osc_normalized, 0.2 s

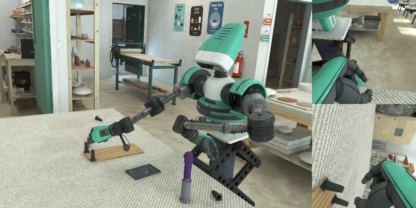R 682 -165 123, 3 -82 -57, 100 4 -1, 19, tips 15 23 125, 15 71 126, 6 43 74, -10 40 66, -21 39 60. L 267 257 147, -23 55 -80, 92 39 1, 8, tips 16 -30 122, 17 -63 123, 6 -44 71, -9 -40 64, -21 -39 57. Base. Camera 1094 1150 686, -48 -84 -25, -87 49 5

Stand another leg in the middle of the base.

[0.000, 0.000, 0.000, 0.000, 0.000, 0.000, 0.60, 0.000, 0.000, 0.000, 0.000, 0.000, 0.000, 0.000, 0.000, 0.000, 0.000, 0.000, 0.000, 0.000, 0.000, 0.000, -0.081, -0.067, -0.085, 0.070, 0.017, -0.327, 1.00, -0.008, 0.039, 0.010, -0.010, -0.038, 0.008, 0.000, 0.000, -0.001, -0.006, 0.001, -0.001, 0.002, -0.003, -0.001, 0.000, 0.000, 0.000]
